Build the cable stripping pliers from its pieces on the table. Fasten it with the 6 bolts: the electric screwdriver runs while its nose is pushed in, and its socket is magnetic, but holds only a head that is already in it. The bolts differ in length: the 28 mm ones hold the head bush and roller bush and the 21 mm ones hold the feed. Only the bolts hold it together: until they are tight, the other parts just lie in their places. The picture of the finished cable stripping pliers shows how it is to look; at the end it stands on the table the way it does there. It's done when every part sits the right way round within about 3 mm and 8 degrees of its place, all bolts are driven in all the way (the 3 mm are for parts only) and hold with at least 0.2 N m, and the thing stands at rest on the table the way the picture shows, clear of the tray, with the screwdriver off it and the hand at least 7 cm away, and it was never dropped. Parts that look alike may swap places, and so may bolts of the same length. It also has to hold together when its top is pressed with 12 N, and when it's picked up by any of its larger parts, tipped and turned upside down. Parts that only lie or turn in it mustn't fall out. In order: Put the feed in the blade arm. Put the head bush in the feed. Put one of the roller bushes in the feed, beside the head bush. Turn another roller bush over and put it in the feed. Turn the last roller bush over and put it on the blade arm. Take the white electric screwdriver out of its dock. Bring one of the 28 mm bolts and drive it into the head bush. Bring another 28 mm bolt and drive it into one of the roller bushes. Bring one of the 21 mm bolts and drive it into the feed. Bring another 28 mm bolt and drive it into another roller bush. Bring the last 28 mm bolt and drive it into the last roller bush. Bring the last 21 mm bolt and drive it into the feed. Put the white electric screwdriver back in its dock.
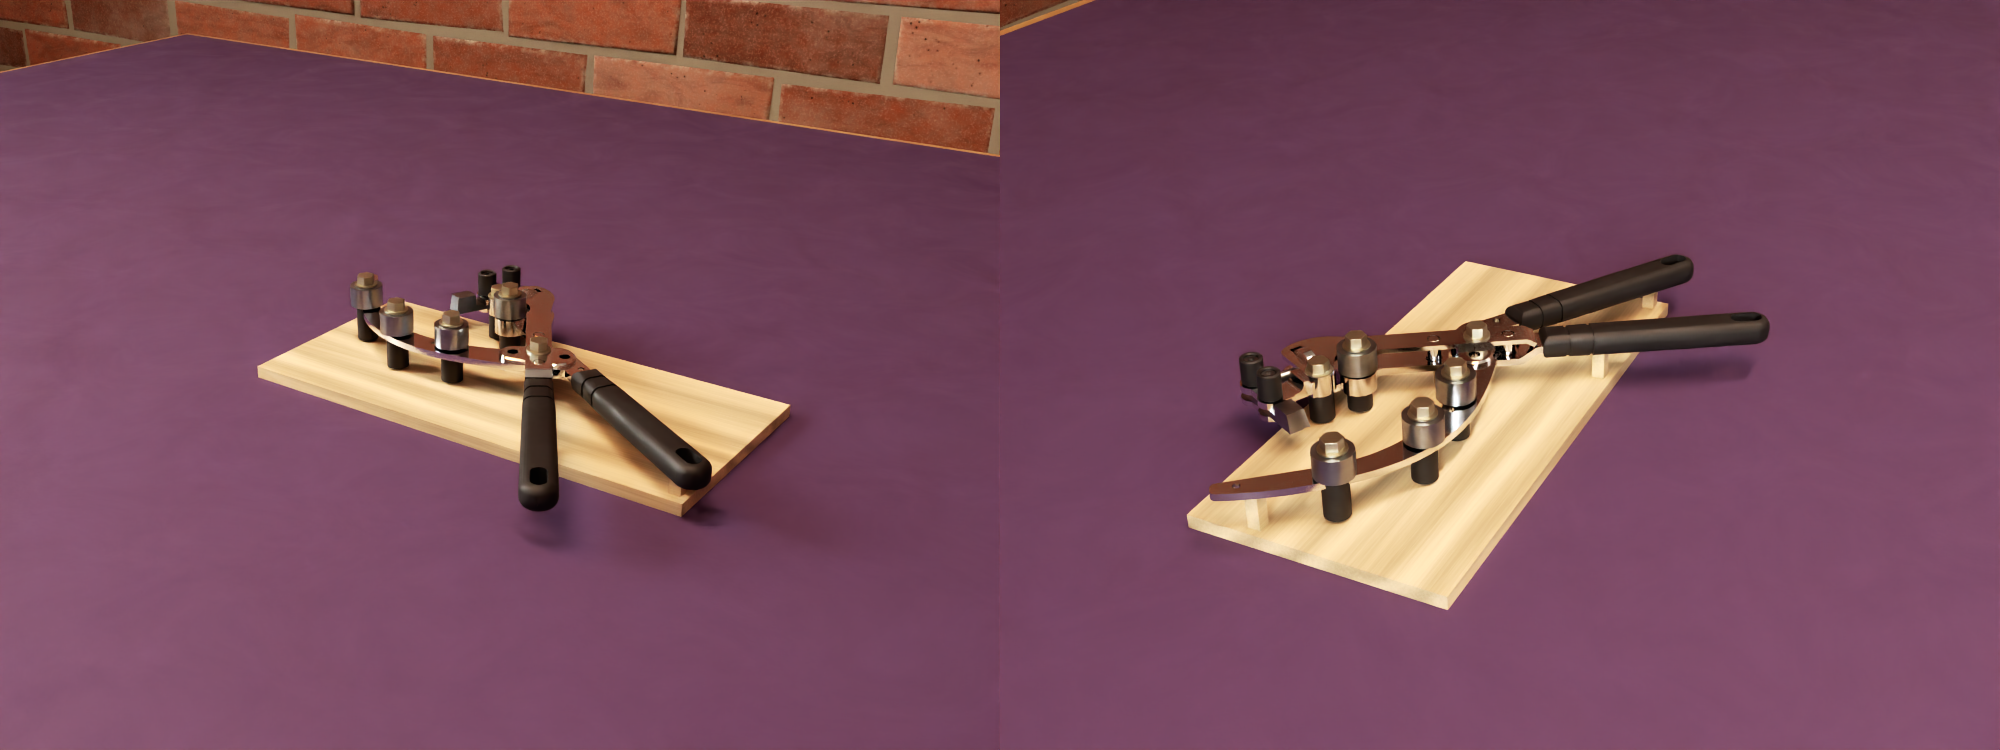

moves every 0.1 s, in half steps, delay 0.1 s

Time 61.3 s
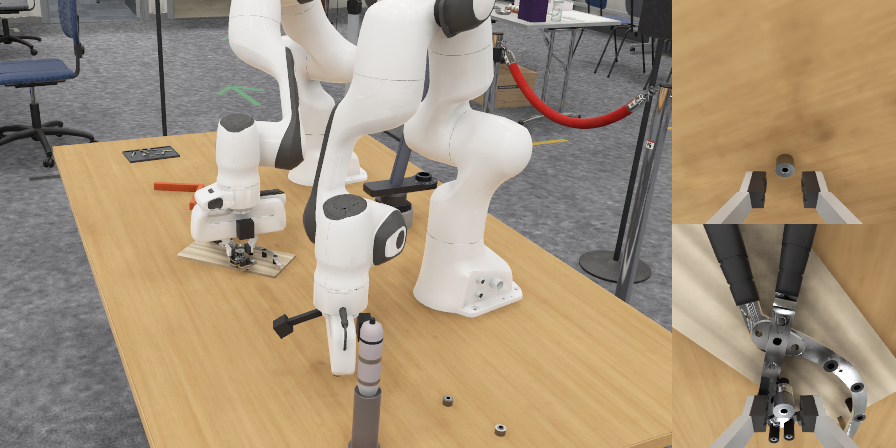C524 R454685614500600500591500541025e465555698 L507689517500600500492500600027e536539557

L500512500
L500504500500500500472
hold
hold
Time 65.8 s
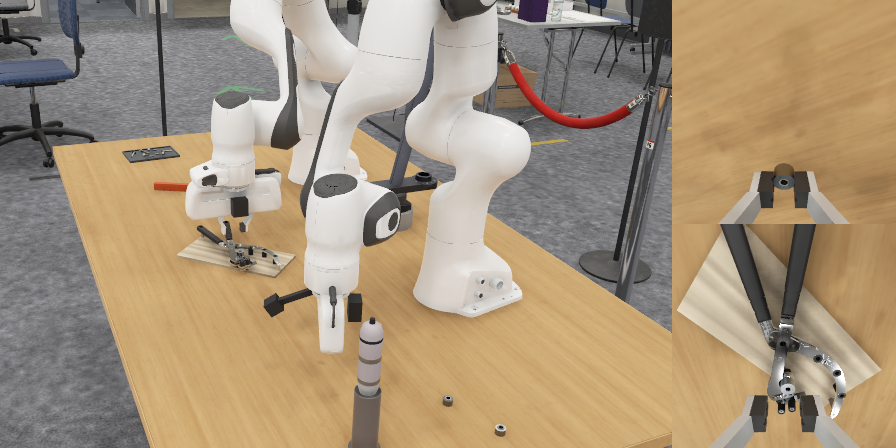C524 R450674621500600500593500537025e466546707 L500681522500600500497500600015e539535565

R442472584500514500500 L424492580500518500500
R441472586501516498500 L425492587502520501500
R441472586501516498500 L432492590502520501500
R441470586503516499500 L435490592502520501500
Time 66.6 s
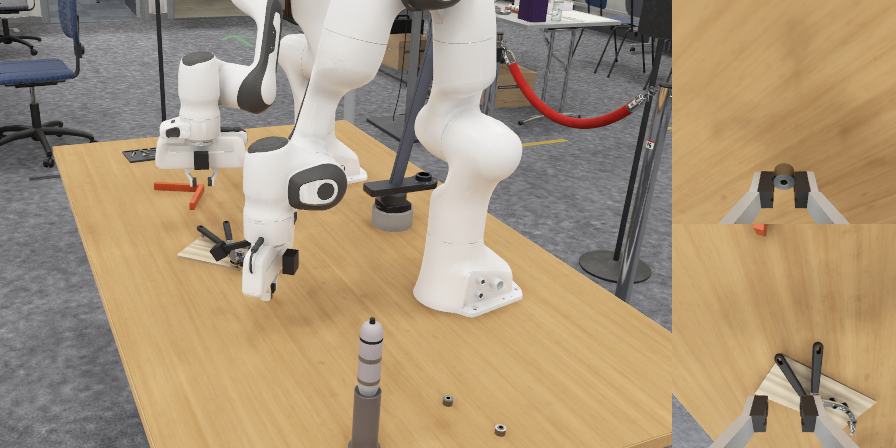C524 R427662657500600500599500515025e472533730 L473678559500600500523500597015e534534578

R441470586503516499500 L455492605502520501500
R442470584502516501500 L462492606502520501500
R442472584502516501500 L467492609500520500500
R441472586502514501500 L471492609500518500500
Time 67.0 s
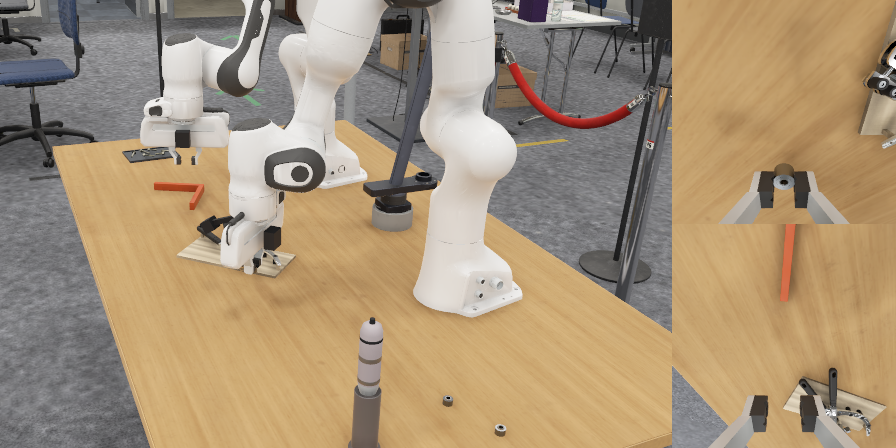C524 R414656675500600500600500504025e476530739 L464676581500600500536500593015e531534584

R442472584502514501500 L478492610502518501500
R449474575501514498500 L482492611502520501500
R459480560501512498500 L487494609502518501500
R470486543502508501500 L492494600502516501500
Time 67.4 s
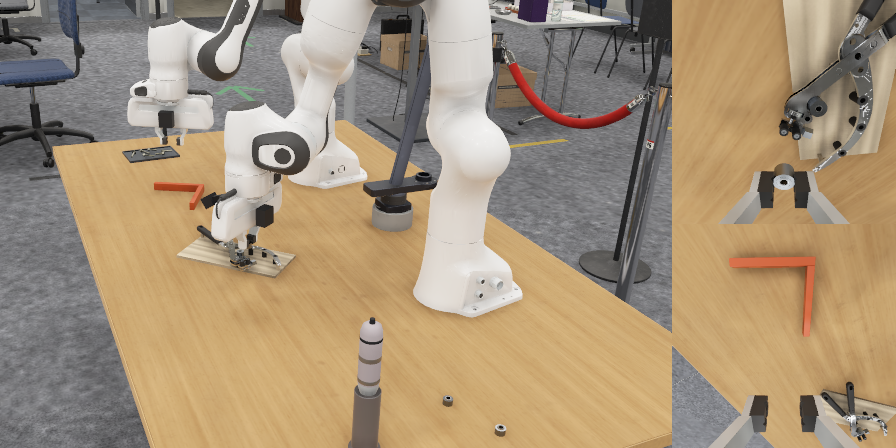C524 R403650692500600500600500493025e480528746 L459674604500600500549500587015e530535589

R481492528 L498500585500514500500
R492496511502502501500 L499514561500510500500
L499528536501506498500e464518499
L499534515
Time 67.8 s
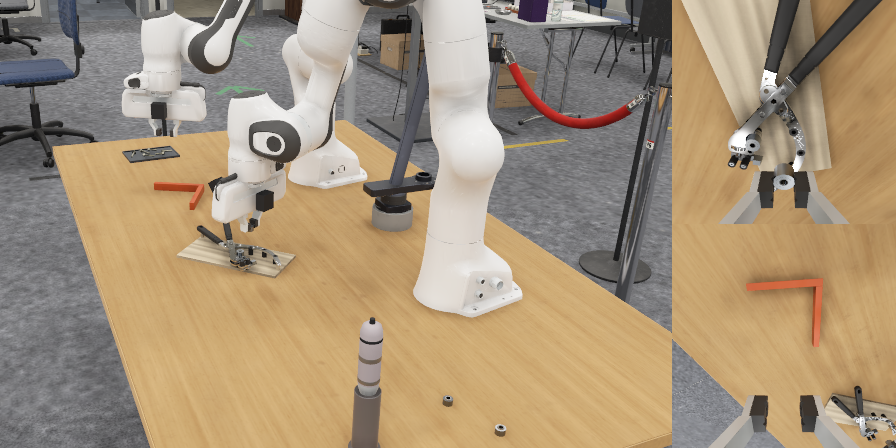C524 R399648699500600500599500490025e480528748 L459675622500600499557501582015e527536594

L500530504502500501500
L500518500
hold
hold
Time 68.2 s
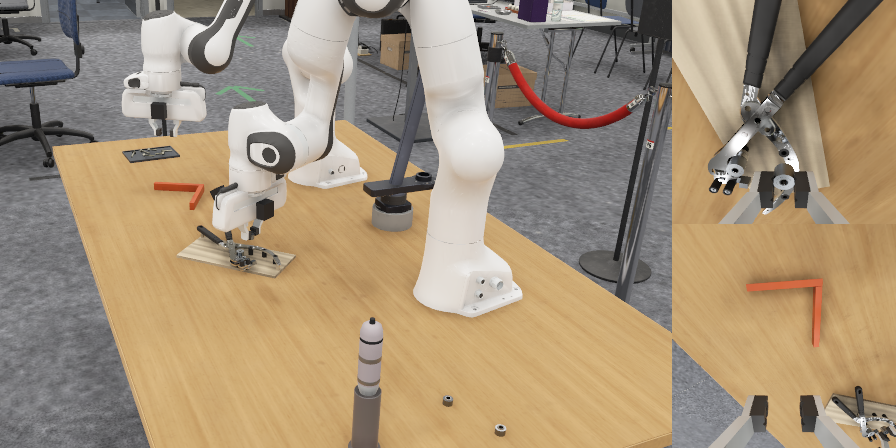C524 R399648699500600500599500489025e480528748 L459681625500600500558500581015e521539594

hold
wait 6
L500502500
L502514501
L502524501
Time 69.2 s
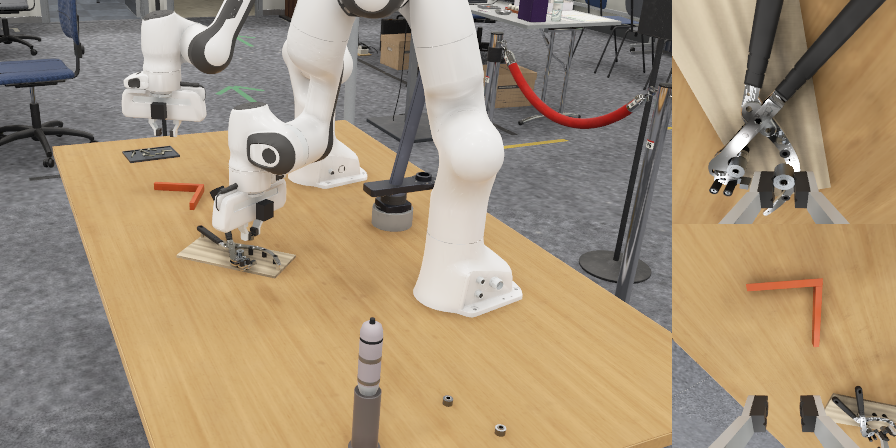C524 R399648699500600501599500489025e480528748 L459681624500600500558500581015e521540594

L502524501
L500514500
L500508500
L500504500
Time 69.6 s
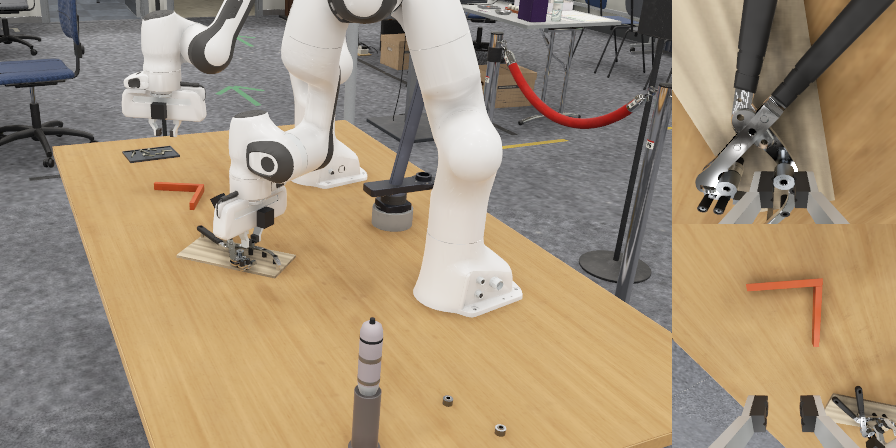C524 R399648699500600501599500489025e480528748 L459685624500600500558500582015e517542594

hold
L500502500500500500514
L500502500500500500510
hold
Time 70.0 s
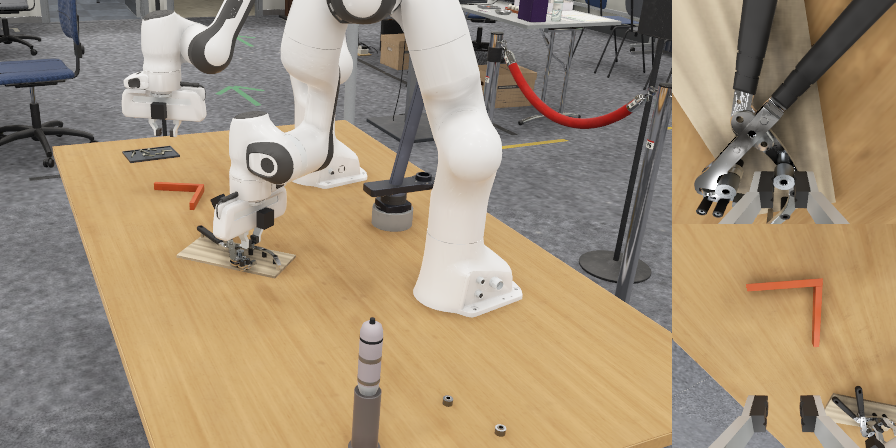C524 R399648699500600500599500489025e480528748 L459685624500600500558500581021e516542594

hold
hold
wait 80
L500490500
L500472500
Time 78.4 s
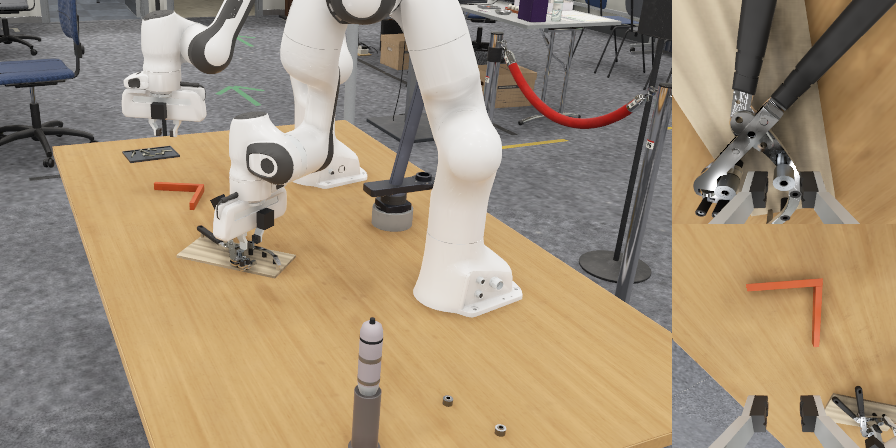C524 R399648699500600501599500489025e480528748 L459686624500600500558500581025e516542594

L502458492500498500505
L508458477500494500500
L514470453500488500500
L521484430500482500500
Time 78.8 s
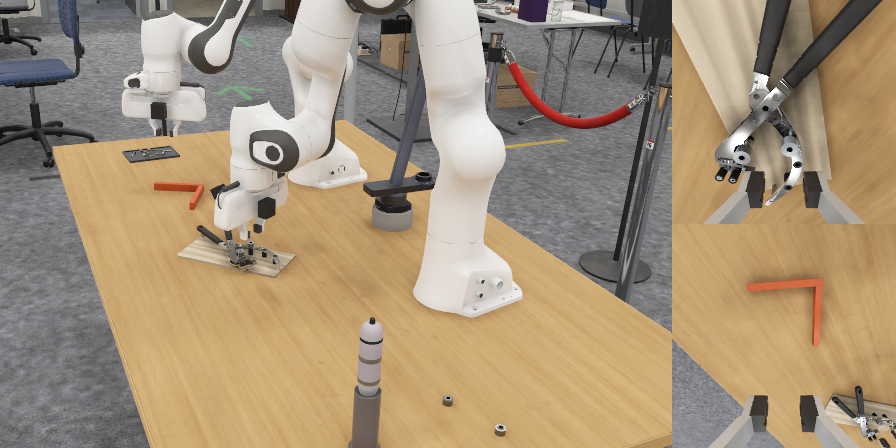C524 R399648699500600500599500489025e480528748 L460678621500600500556500583030e523538593

L530494409501478498500
L536500399501474498500
L540500395500472500500
L545500395498472499500
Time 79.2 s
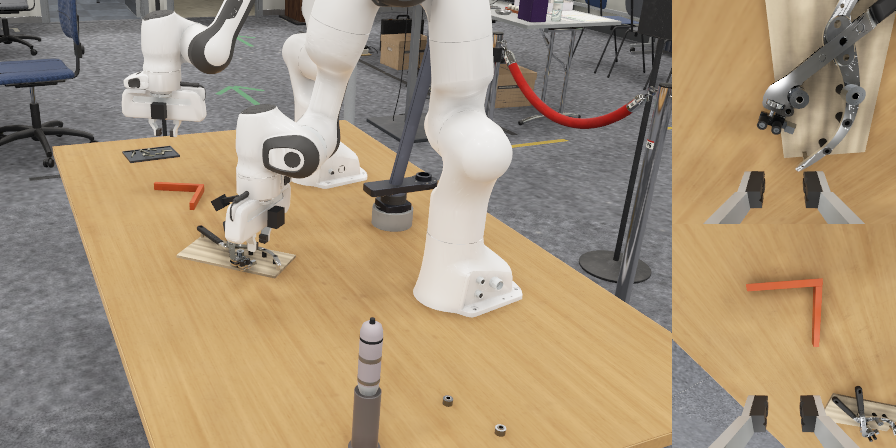C524 R399648699500600500599500489025e480528748 L466677602500600501541499591030e530534589

L546500396498470499500
L548500397498470499500
L551500396500472500500
L553500397500472500500
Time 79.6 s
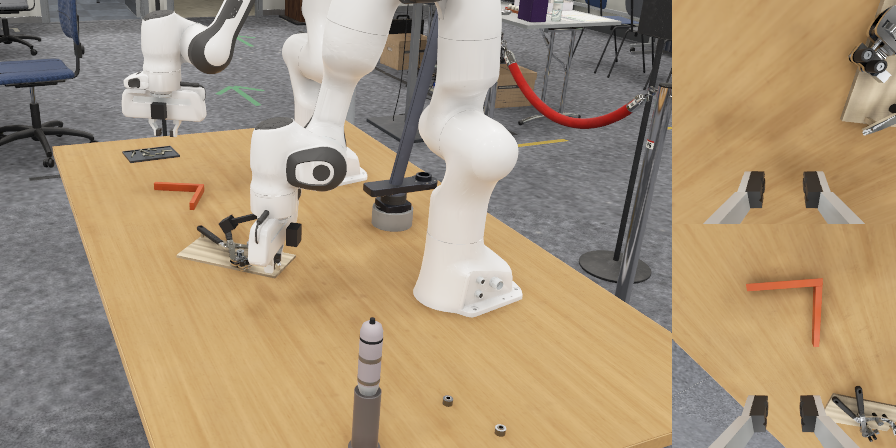C524 R399648699500600500599500489025e480528748 L475676580500600501521499598030e536532585

L553500397498470499500
L551500396498470499500
L551502396498472499500
L551500396498472499500
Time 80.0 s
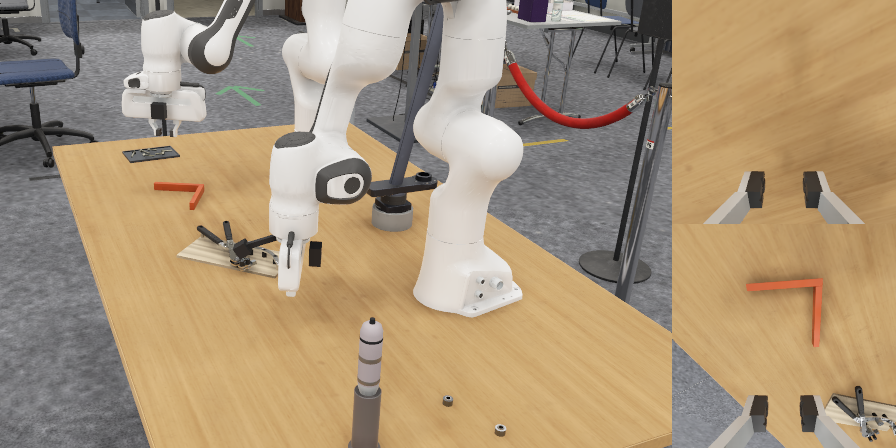C524 R399648699500600500599500489025e480528748 L486677558499600501500499600030e541531581

L553500397498470499500
L555500400498470499500
L563500407498472499500
L573500414498472499500
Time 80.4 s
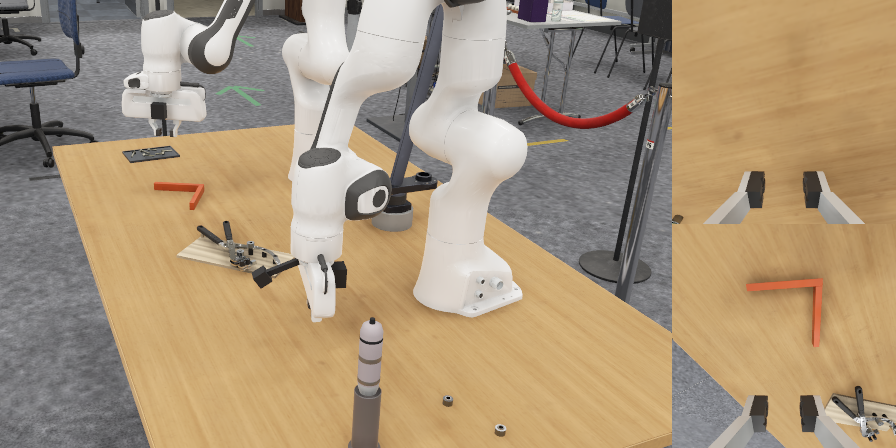C524 R399648699500600500599500489025e480528748 L497677537499600501479499598030e543531575

L584500422500470500500
L592502429500470500500
L595502433498472499500
L596502435499472497500
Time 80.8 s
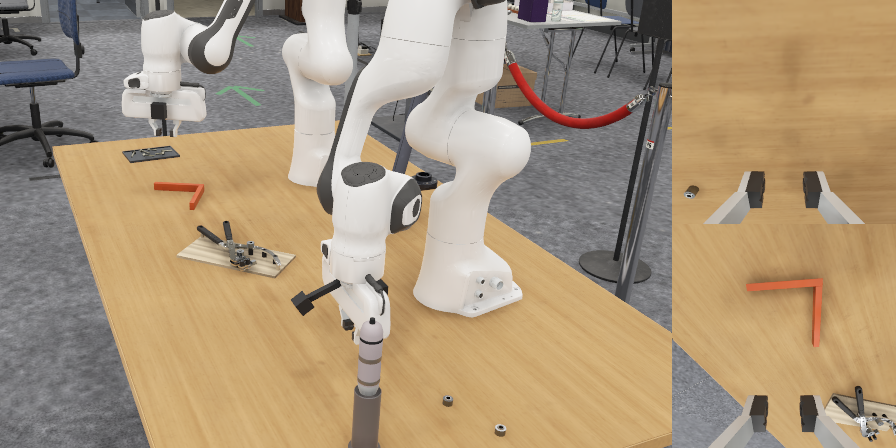C524 R399648699500600500599500489025e480528748 L515677521499600501459499591030e548531570

L594502434499472497500
L595500433498472499500
L593500436498472499500
L586500439500474500500
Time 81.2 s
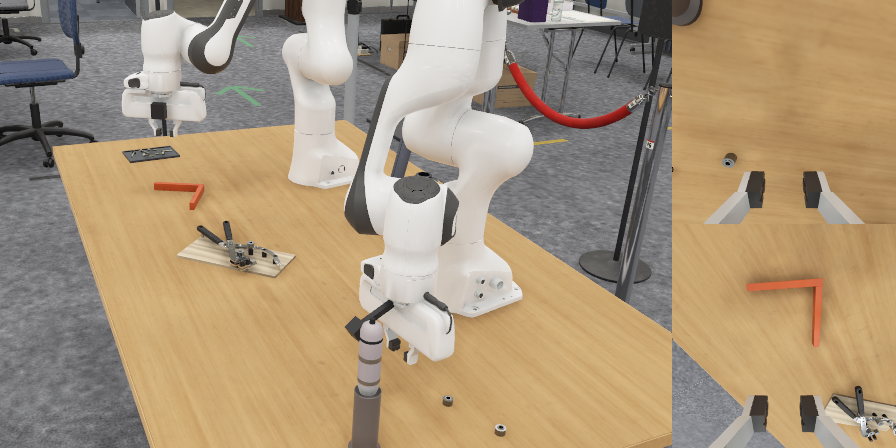C524 R399648699500600500599500489025e480528748 L534677507499600500442499581030e552532566

L575504449501478498500
L557514460499484497500
L534524475498490499500
L515532490
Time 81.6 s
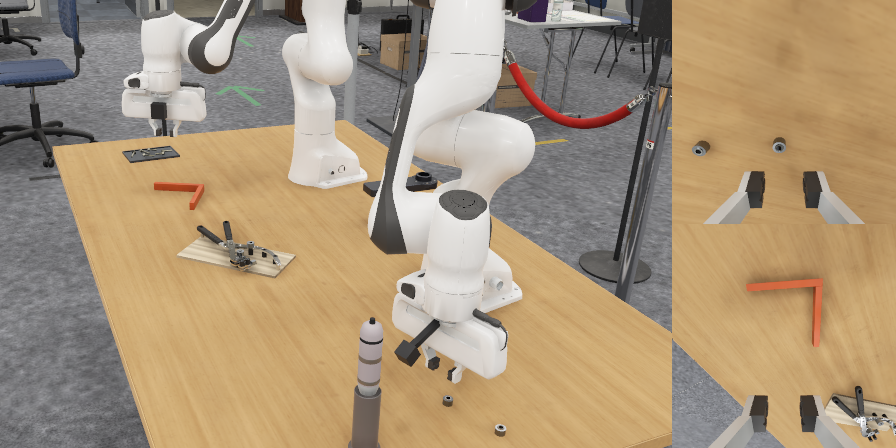C524 R399648699500600500599500489025e480528748 L548679497499600501431499572030e553533560

L502528496
L500518500
hold
hold
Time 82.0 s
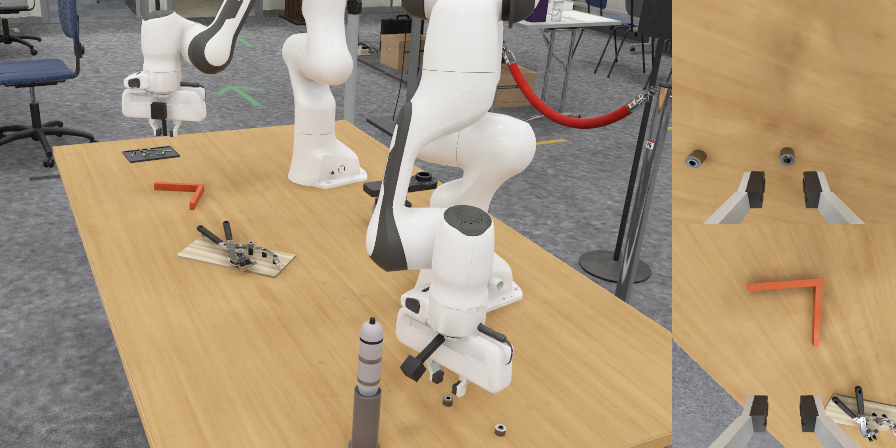C524 R399648699500600501599500489025e480528748 L549683496499600500430499572030e551537554

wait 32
L500500500500500500503
L502510505
L506522514
L509530518501500498495
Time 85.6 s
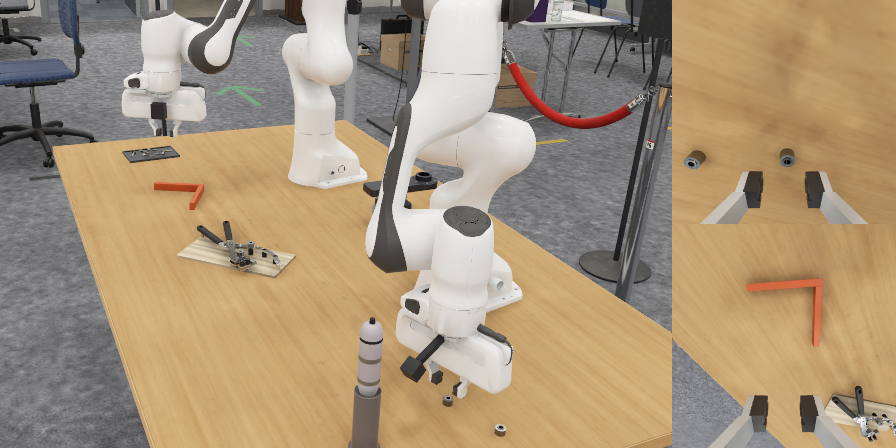C524 R399648699500600501599500489025e480528748 L550684497499600500430500572033e551537553

L507530513
L503526506
L501520503500500500505
L500512500
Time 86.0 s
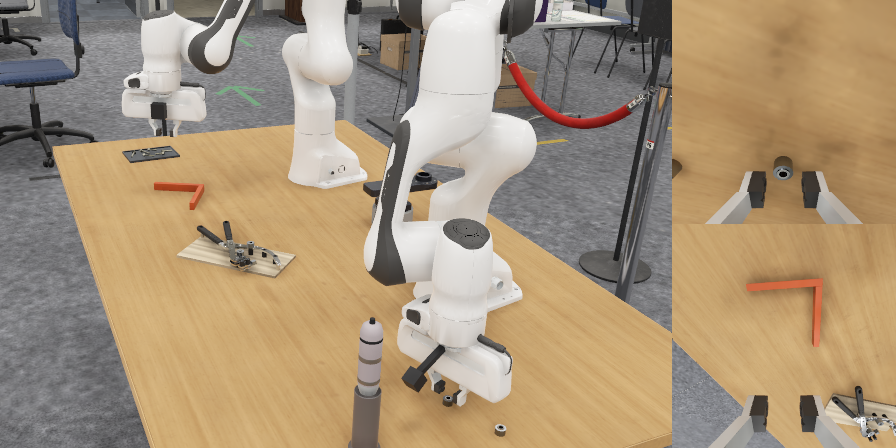C524 R399648699500600500599500489025e480528748 L551690499500600500430500572028e550540547

L501506498499500502472
hold
L500500500
hold
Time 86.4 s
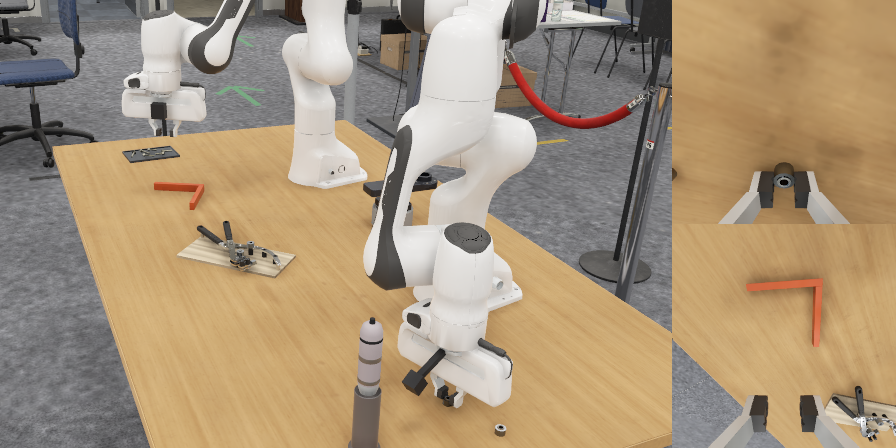C524 R399648699500600500599500489025e480528748 L551691499500600500430500572015e551541545

hold
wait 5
Le506498501
hold
hold
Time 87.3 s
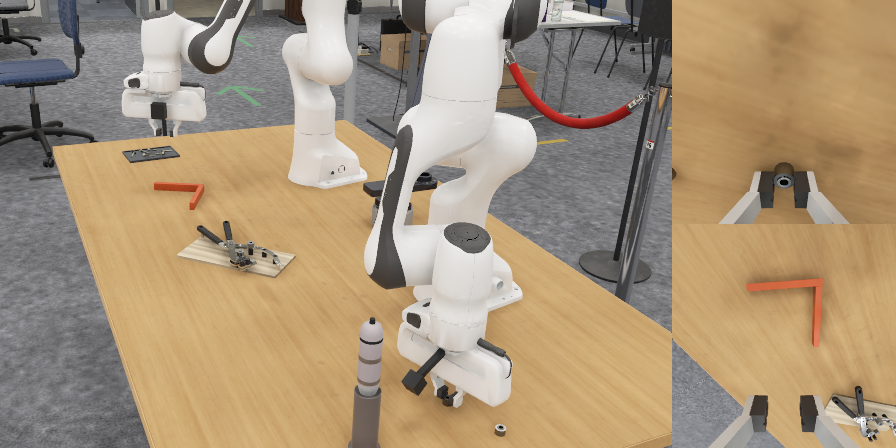C524 R399648699500600500599500489025e480528748 L551691499500600500430500572015e551541545

hold
hold
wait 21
R504500493496500495503 L500490500
R512500477487502486500 L500472500
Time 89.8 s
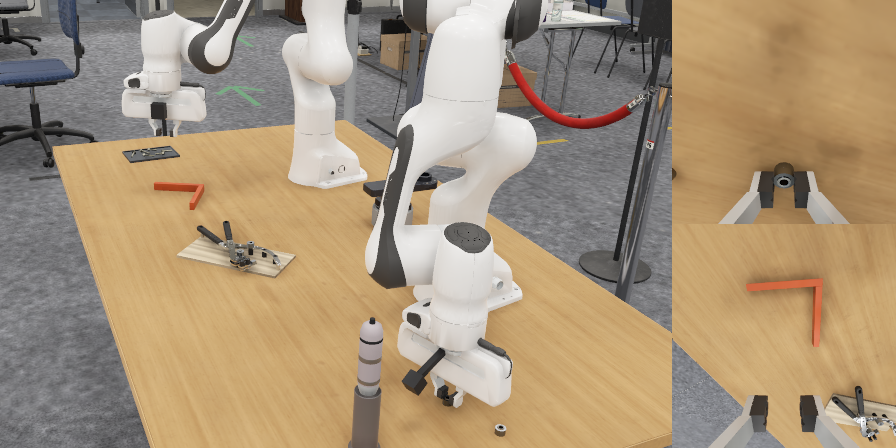C524 R399648699500600500599500489025e480528748 L551691499500600500430500572015e552541545

R523500456477504474500 L494454503502498501500
R534500432466504462500 L484444509504496502500
R545502415456504450500 L465440520508494506500
R551500405451506442500 L444442534512488511500
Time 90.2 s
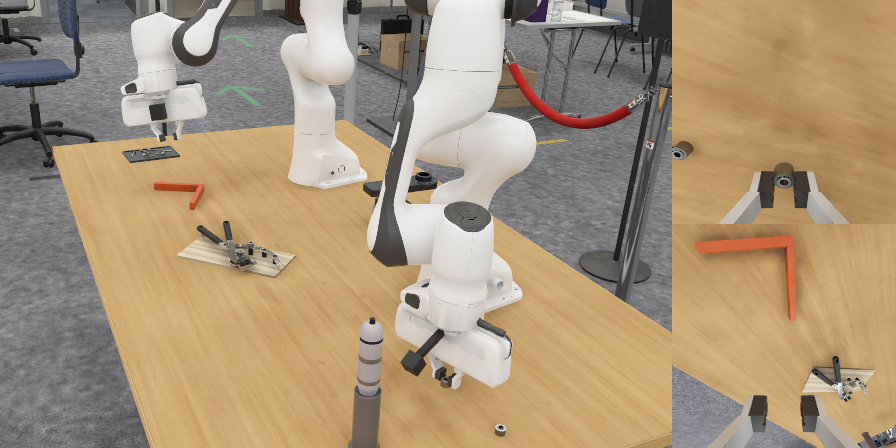C524 R404648688521596481597477489028e477529746 L549682501498600501429498570015e552536555

R553498399449506439500 L425442544517486516500
R554496395447506438500 L415442550520484517500
R553496397448506436500 L411442552522484518500
R553494397448506436500 L410446554524482519500
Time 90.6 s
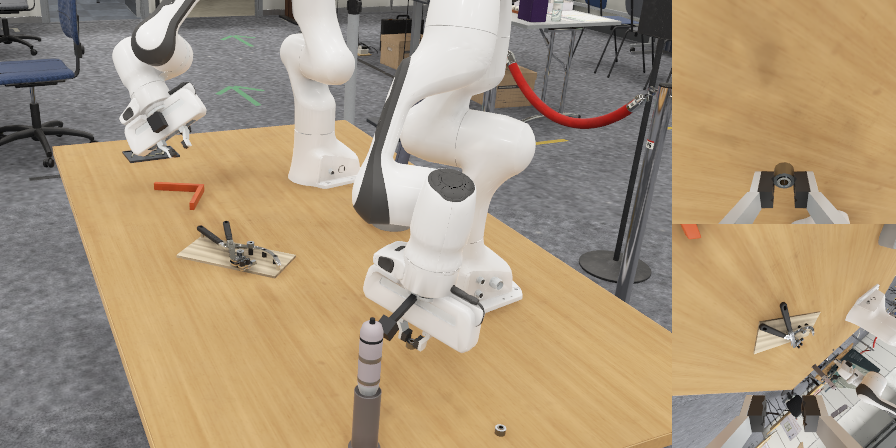C524 R415648667554566449578437501028e466532738 L533670510487598512422483560015e557530572

R551494400448506436500 L408450558524482519500
R549494404450504437500 L408454558525484518500
R548496414458502446500 L410456559526484516500
R546496431471502464500 L410456559527484517500
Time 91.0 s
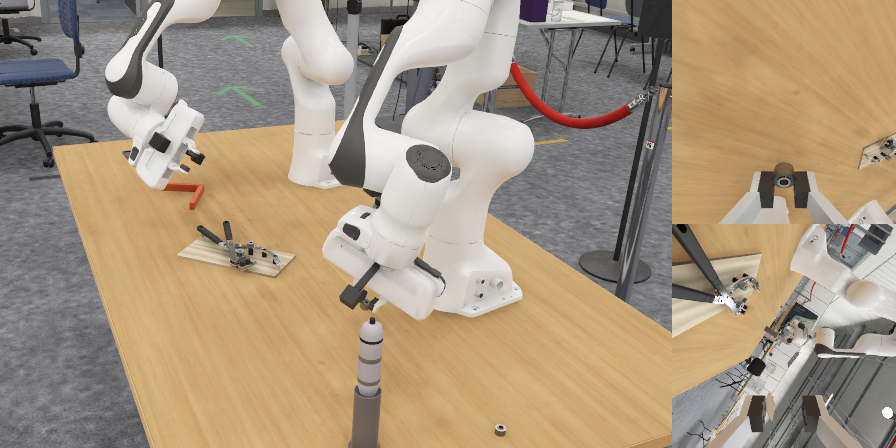C524 R425647646571517432545415527028e450543727 L514660523473593525418464546015e562528583

R542496447483502480500 L409456560527484517500
R537500465 L412458567529484518500
R526502480 L418464574529482518500
L425470582530482516500
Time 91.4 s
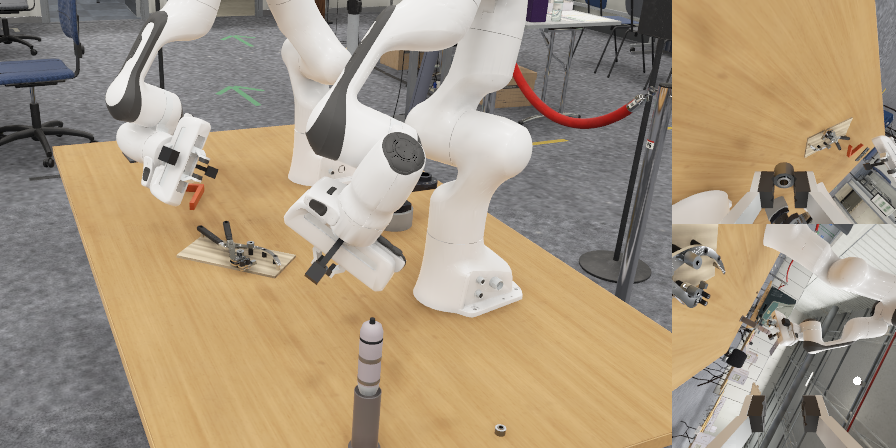C524 R433647635572500431535413536028e444549721 L496651536460583538419448527015e564528589

L430474590531484514500
L432474593533486515500e502500517
R500500500 L432476593533486515500
L432478593534486513500
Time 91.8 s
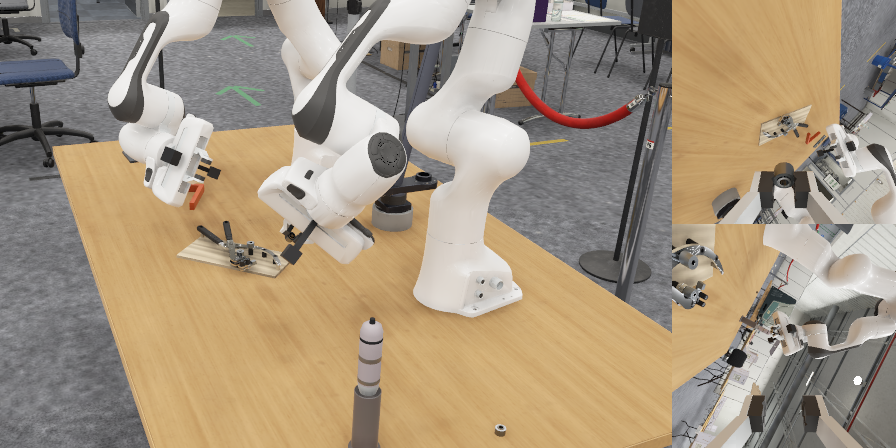C524 R434647635572501431535413535028e445549721 L482645555447569550422437504015e566528592

L434482594535486512500
L435486597535488512500
L437492598535490512500
L438496596536490513500
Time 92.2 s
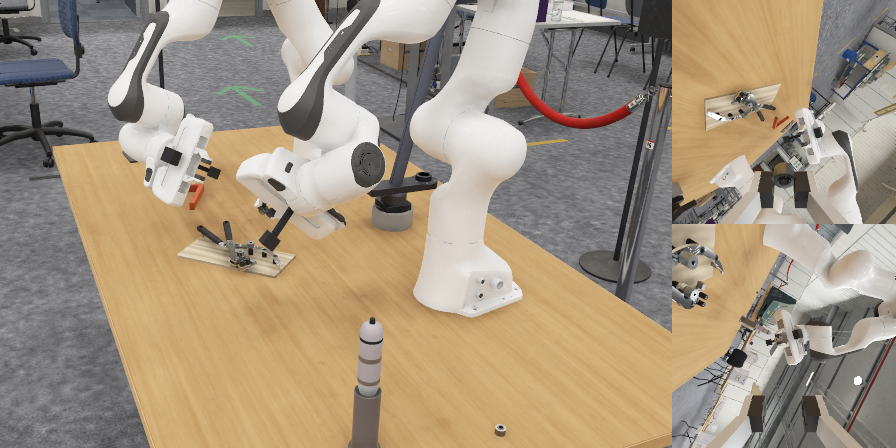C524 R434647635572501431535413535028e445549721 L469641576438551559428433481015e565528593

L438500596537490511500
L438502596536492510500
L441504598536494510500
L446510598536494510500
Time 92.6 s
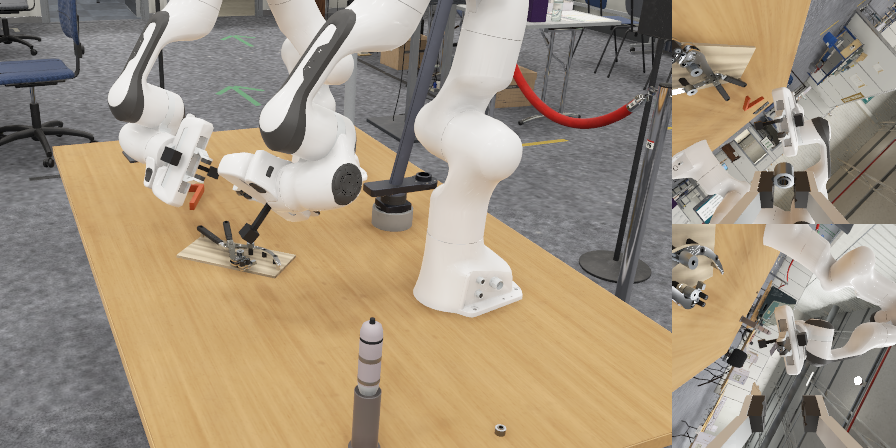C524 R434647635572501431535413535028e445549721 L456641596431530566434436460015e555528589

L449516600536494510500
L454520600536496510500
L457520595532498508500
L458518584527498505500
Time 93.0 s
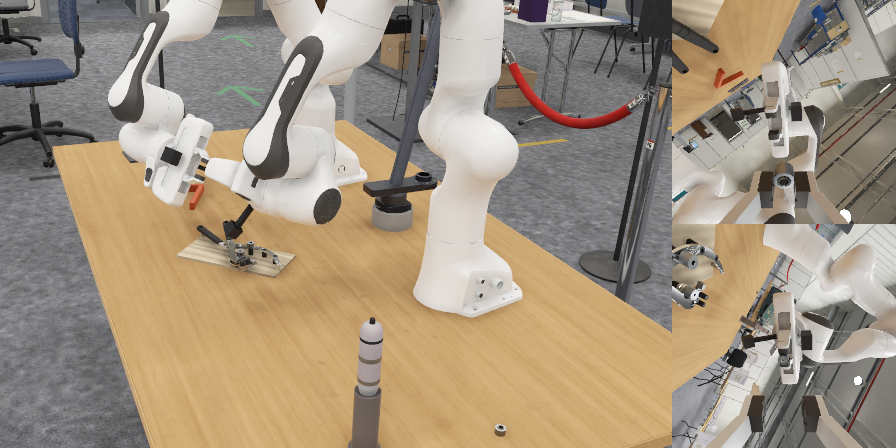C524 R434647635572501431535413535028e445549721 L446644617428509569439445443015e538531585

L463514566519498503500
L469508545
L477504526
hold
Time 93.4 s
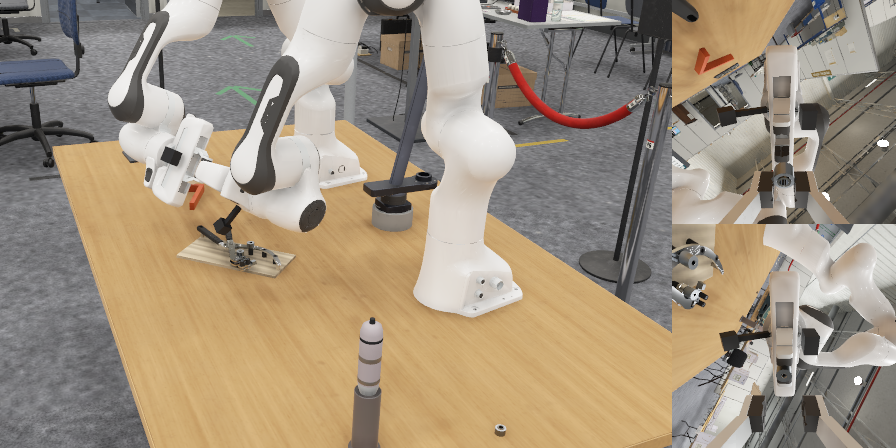C524 R434647635572501431535413535028e445549721 L439646629427499569441450437015e525537585

hold
L500500500
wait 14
R501500498500500500503
R507500490
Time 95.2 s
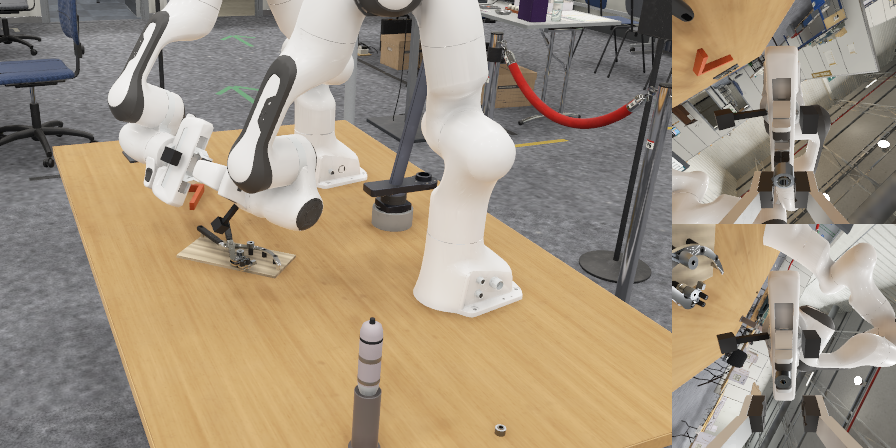C524 R434647635572501431535413535028e445549721 L438646630427500569441450437015e524537585

R517500480498498499497
R521500477
R517498482
R513498489
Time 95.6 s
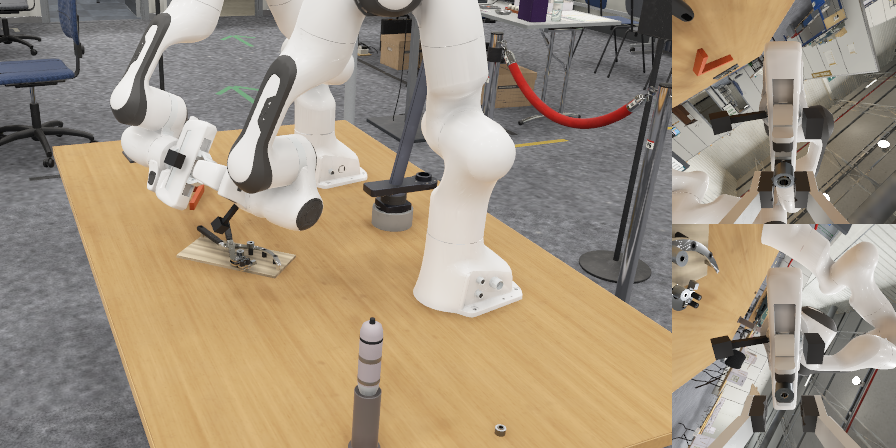C524 R437647631573500431534413536026e445550720 L438646630427500569441450437015e524537585

R509498491
R505500496
R501500498500500500474
hold
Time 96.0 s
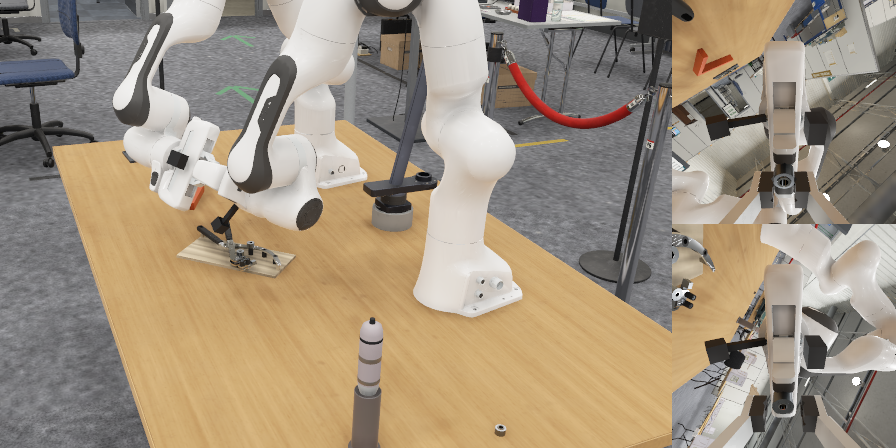C524 R438646630573500431534413536026e446549719 L438646630427500569441450437015e524537585

hold
hold
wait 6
Re489500512
hold
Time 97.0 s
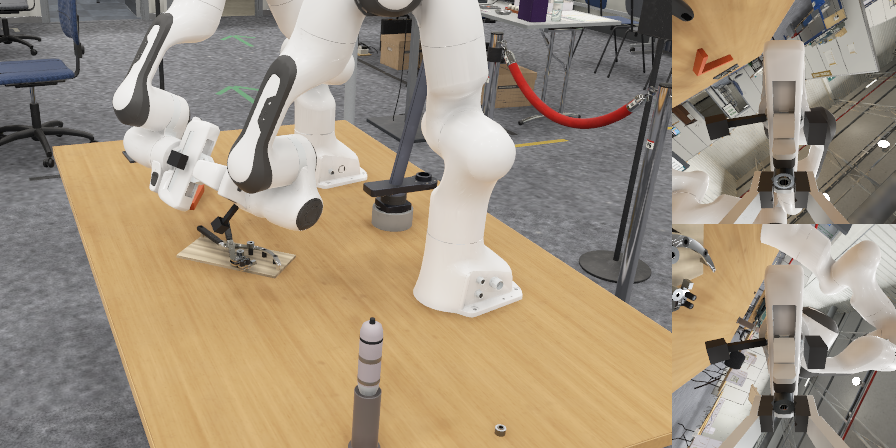C524 R438646630573500431534413536015e445549719 L438646630427500569441450437015e524537585

hold
hold
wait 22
L500500500500500500515
L500500500500500500513
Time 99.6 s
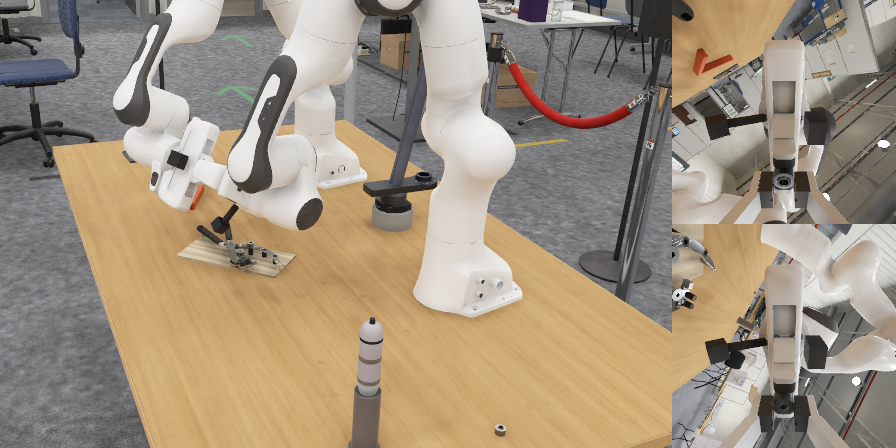C524 R438646630573500431534413536015e444550720 L438646630427500569441450437015e524537585

hold
hold
hold
hold
R495500504 L505500496
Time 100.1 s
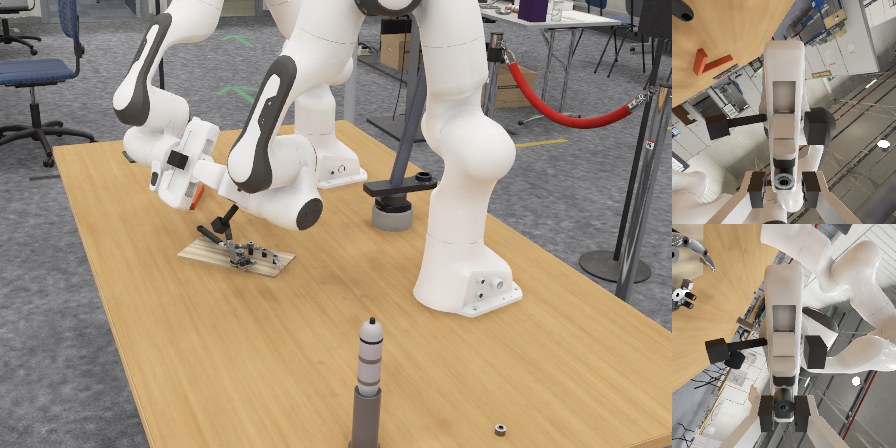C524 R438646630573500431534413536015e444550720 L438646630427500568441450437028e524537585

R483500516 L518500483
R473502524501500503500 L532500465498500499505
R476504524502500510500 L542500450495500497500
R495510513504498522500 L546500434489502494500
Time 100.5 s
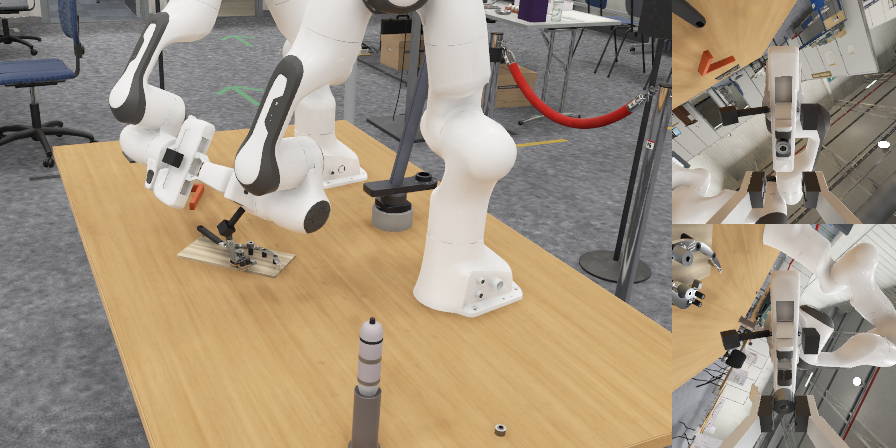C524 R434647633572501431535414536015e443550722 L443646625427501568440450437031e527536584

R513520500509498539500 L548500414485502490497
R532530490513496552500 L549502399481500485500
R546536481515490565500 L551502396477500483500
R554540479519486576500 L554504395474502484500
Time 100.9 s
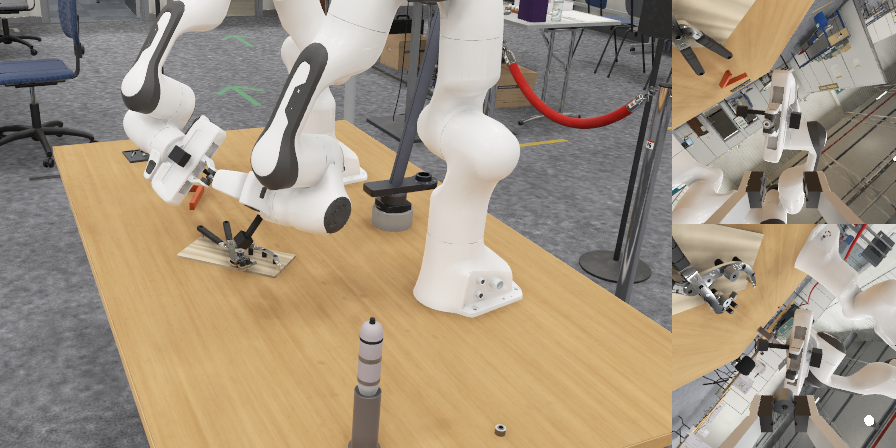C524 R438652633570527434559425532015e450545722 L453646607428515568436448443030e538532584

R559542479521480579500 L557506397474502484500
R559542479524476578500 L560508396477502483500
R558544481528472576500 L561508399477502483500
R556540480530470572500 L563510402475504482500
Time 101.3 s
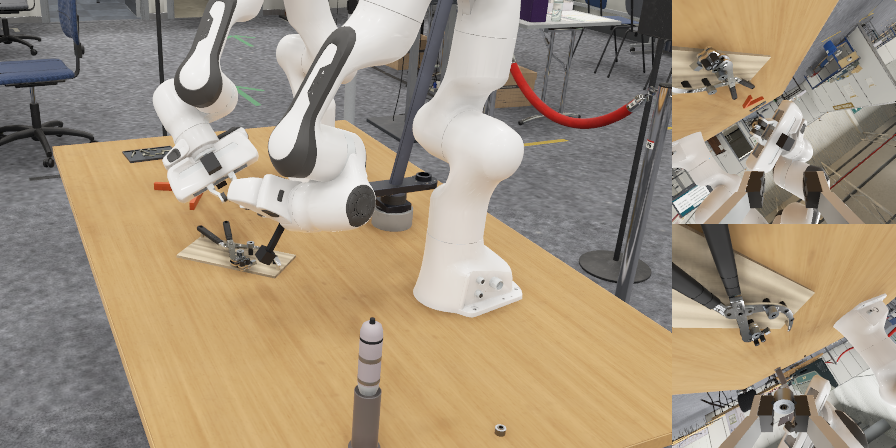C524 R449661629552570452585460534015e464539720 L465648585432534565429447453030e551529584

R551536480531468566500 L561510410476504485500
R549534481529468561500e552510462 L558510413478502486500
R548532482530468554500 L559512411479502484500
R547532484529468547500 L565514408477504483500
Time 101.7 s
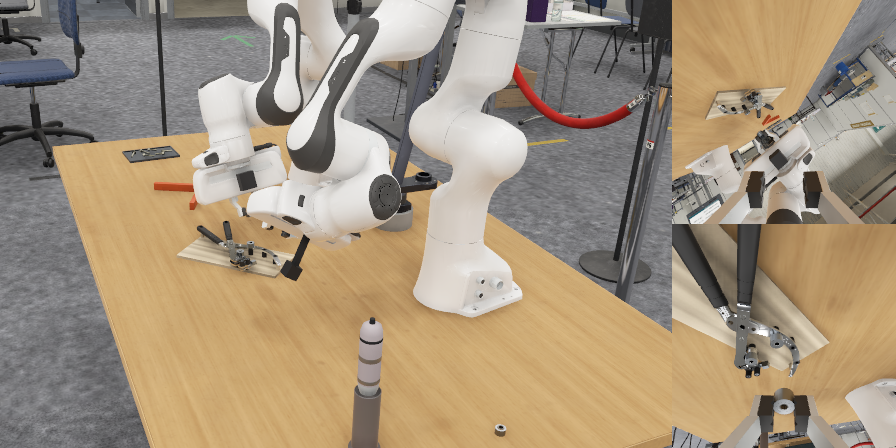C524 R459668625523595480587490549015e474539714 L477650566437551559423447464030e558528585

R535538489525474538500 L569516408475504482500
R524544493519480528500 L575518411475504482500
R514546496512490516500 L576520412476504481500
R505538498 L577520410478504482500
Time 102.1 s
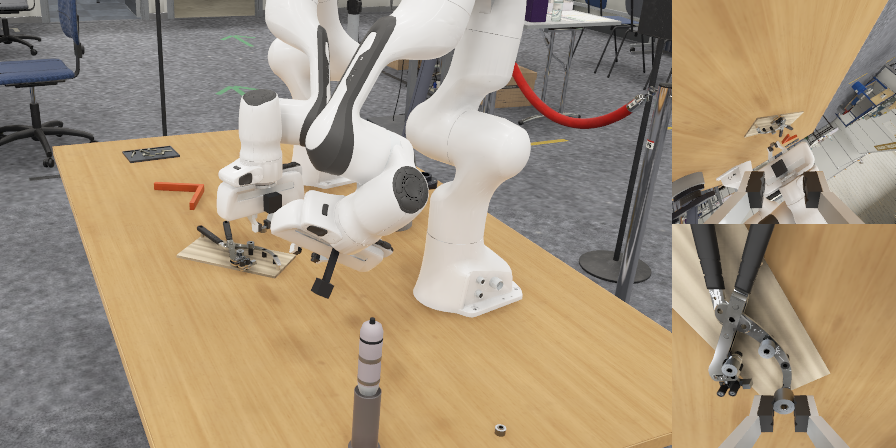C524 R466676623501600500578500562015e483544705 L492653547446567551416451475030e562528585

R500524500 L577520410478506482500
L580522409476506481500
L583522413476504481500
L585524416476504481500
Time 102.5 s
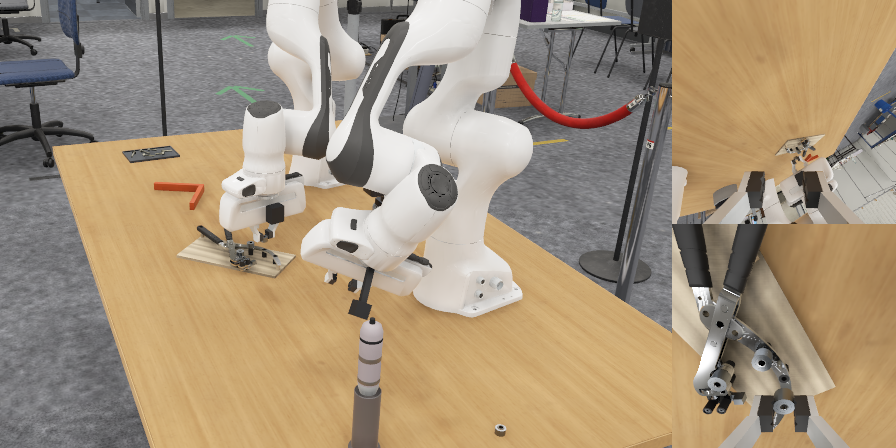C524 R466680622500600500578500563015e483547701 L508658528457580541410459485030e561528581

L586524419476506481500
L588526420479506480500
L590526421479506480500
L590528423479506480500
